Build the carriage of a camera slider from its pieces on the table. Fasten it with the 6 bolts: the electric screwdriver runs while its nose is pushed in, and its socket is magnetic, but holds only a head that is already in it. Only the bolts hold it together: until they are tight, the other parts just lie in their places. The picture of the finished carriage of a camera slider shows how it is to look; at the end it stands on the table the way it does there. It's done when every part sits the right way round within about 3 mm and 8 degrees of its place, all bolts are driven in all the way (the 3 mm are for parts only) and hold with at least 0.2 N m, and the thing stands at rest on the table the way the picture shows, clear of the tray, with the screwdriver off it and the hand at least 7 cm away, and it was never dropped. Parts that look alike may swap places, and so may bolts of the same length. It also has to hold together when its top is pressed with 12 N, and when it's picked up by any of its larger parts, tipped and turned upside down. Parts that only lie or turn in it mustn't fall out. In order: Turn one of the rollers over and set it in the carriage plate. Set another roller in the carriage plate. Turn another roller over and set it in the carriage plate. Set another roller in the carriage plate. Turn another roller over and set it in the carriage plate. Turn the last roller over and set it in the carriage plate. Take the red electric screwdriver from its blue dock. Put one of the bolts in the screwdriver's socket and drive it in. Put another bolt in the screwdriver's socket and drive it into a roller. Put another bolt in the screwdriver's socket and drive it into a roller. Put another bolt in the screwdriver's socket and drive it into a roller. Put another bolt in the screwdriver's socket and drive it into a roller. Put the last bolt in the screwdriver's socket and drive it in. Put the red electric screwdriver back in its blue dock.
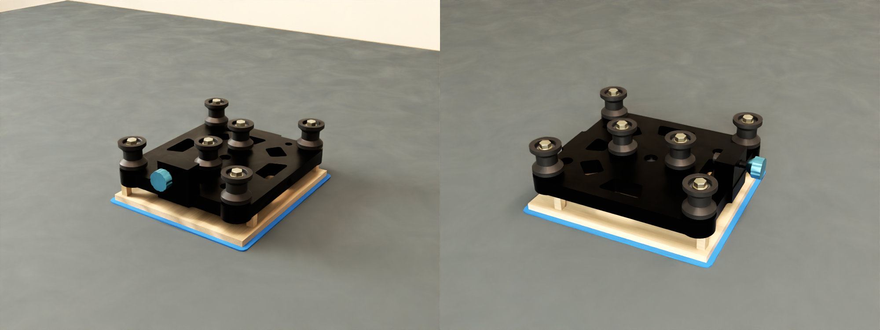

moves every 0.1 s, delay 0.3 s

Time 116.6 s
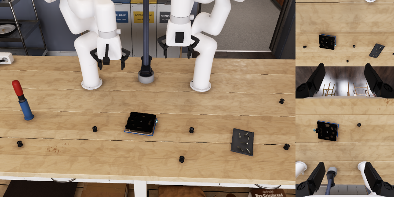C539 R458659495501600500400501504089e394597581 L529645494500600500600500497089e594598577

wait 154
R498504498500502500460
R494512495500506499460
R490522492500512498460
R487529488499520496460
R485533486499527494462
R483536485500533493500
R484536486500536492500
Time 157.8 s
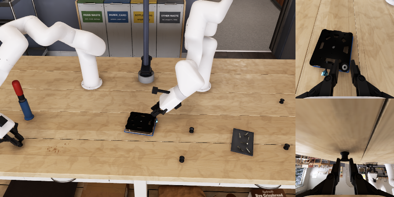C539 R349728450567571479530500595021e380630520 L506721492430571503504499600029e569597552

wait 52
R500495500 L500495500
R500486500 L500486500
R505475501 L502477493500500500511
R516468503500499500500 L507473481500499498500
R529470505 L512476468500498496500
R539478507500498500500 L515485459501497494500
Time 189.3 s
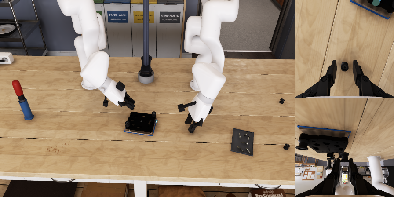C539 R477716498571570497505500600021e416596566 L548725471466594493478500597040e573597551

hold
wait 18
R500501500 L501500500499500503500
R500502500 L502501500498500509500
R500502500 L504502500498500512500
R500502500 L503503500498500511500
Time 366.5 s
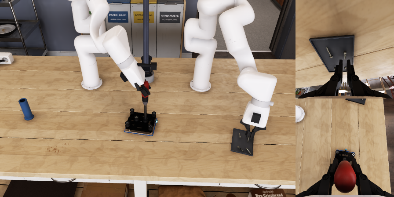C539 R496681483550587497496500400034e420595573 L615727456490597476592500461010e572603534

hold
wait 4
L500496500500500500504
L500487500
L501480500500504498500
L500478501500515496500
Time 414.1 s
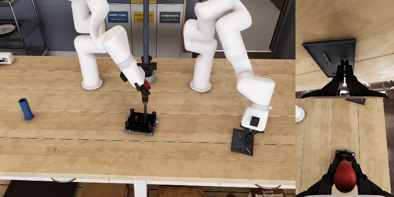C539 R496680483550586497496499400034e420595574 L615729456490596476592499460003e569605531

R513469487 L467482503497534502500
R520478482 L463492503495541503500
R526484478 L466494502493543504500
R527490476500500499500 L467497502491544505500
R528493476 L469498502488543505500
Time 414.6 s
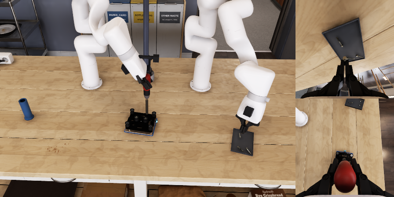C539 R500668480550587498496500400034e420596571 L602717457479595479568499426003e574599545

R525492478 L471500502487541506500
R522493481 L472500502485542507500
R518494485 L472500502483542507500
R515495488 L473500502481541508500
R511496491 L474499502479540509500
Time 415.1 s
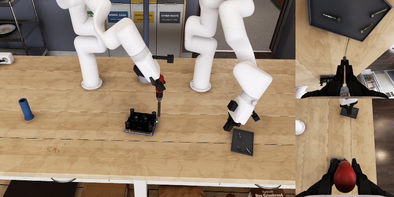C539 R514663468550587498496500400034e420599552 L585716458457589486495482402003e575599543

R507497494 L476500503478538509500
R504499496 L475500502476536510500e496506486
R501499498 L475499501475535511500
L474499502473535512500
L474499501472533512500
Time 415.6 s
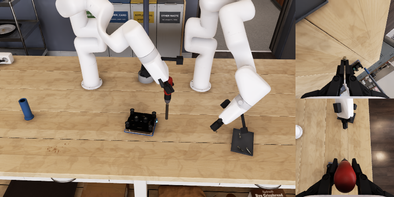C539 R521662462550586498496500400034e422602545 L571716460437577495438445444003e574602537

L473500503470532513500
L473499502469530514500
L472500503468528514500
L470499503467526515500
L469498502467525516500
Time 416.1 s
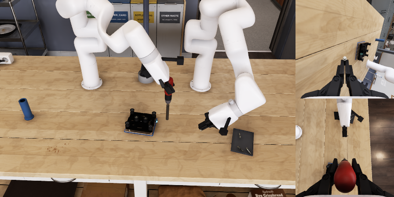C539 R521662462550586498496500400034e422602545 L557716460421561503441422522003e574606529

L466498502467523516500
L465499502469519515500
L467499503473515513500
L469498503480510510500
L473498502489505506500e491502499
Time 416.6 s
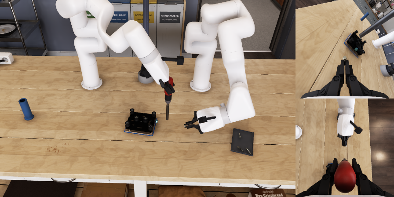C539 R521662462550586498496500400034e422602545 L539715461410541512486446583003e574611522

L478498501495502502500
R500499500 L483499501
L492499500
hold
L500500500
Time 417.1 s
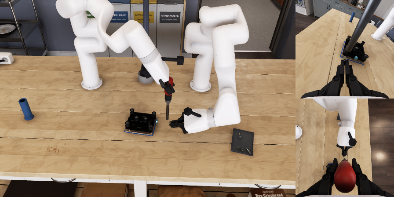C539 R521662462550586498496500400034e422602545 L524714462407533515504469595003e571612521

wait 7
R500501500
R500504500
R500506500
R500506500
R500505500
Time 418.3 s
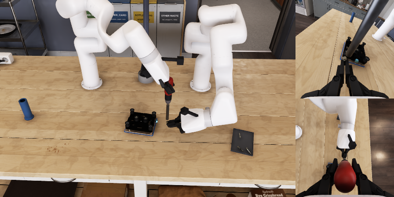C539 R521662462550586498496500400034e422602545 L523714462407534515504469595003e570611521

R500504501
R499502500 L500499501
L500499502
R500501500 L500499503
L500499503
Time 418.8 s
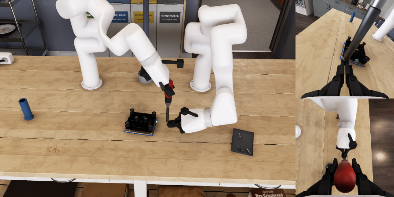C539 R521665462551586498496500400034e422602544 L523715462407534515503468595003e570611521

L500499502496501501500
L499500500490501501500
L499500498485500501500
L499499497483500501500
L500499497485500501500
